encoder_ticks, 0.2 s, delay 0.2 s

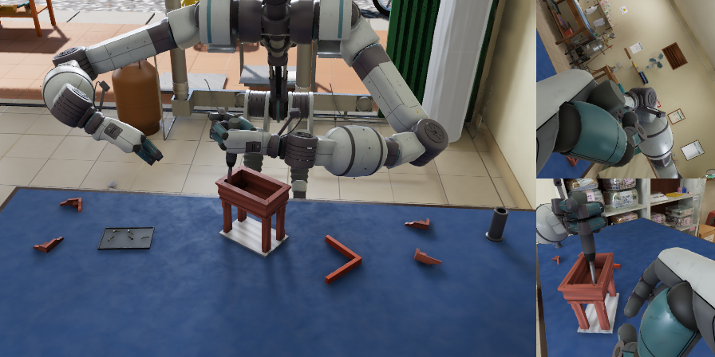R joints 60 70 -29 106 122 -71 -14, 585 -305 1011, -39 47 -79, 69 72 8, 2, tips 24 42 133, 27 75 135, 9 54 93. L joints 74 36 -58 112 138 -33 22, 553 -140 1114, -66 -74 13, -75 67 0, 0, tips 48 -77 128, 30 -51 81, 8 -50 81. Torso joints 437. Base. Camera 1868 103 1803, -83 -6 -55, -7 100 0
2728,2847,1718,3257,3434,1242,1888,2,24,42,133,27,75,135,9,54,93,2889,2455,1392,3320,3614,1673,2302,0,48,-77,128,30,-51,81,8,-50,81,437,0,0,2048

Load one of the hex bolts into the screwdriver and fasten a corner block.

2727,2847,1718,3257,3434,1243,1888,2,25,43,133,27,74,135,9,54,92,2916,2462,1362,3332,3579,1693,2322,0,46,-79,126,31,-58,72,8,-56,73,437,0,0,2048
